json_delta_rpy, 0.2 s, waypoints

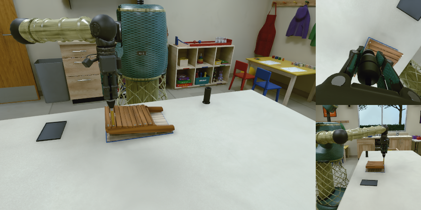R 766 -123 227, 0 0 -100, -96 -29 0, 35. Base. Camera 1463 4 517, -89 8 -45, 8 100 2

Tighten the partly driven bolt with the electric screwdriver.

{"arm": {"position": {"x": -0.2, "y": 0.8, "z": 1.7}, "rotation": {"roll": 0.0, "pitch": 0.0, "yaw": 25.3}, "grip": 0.23}}
